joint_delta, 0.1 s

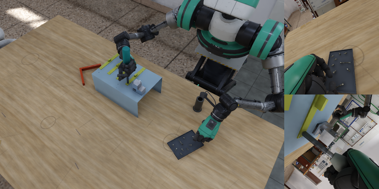R joints 37 46 -1 107 93 -52 -127, 637 -248 243, 98 16 -10, -18 97 -16, 0, tips 16 49 121, 24 47 125, 5 38 119, -10 39 74, -22 37 71. L joints 46 38 -31 112 35 -80 47, 577 148 45, 0 -22 -98, -100 -4 1, 2, tips 18 -35 106, 18 -59 107, 6 -43 74, -10 -40 66, -21 -39 59. Torso joints 155. Base. Camera 1146 260 1013, -50 -38 -78, -60 80 -1

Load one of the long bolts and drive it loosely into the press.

R517508497503497493523500t514529482i490475485m499494495r500501492l501502488 L500500500499500500500499t500500500m500500500r500500500l500500500 B500500500
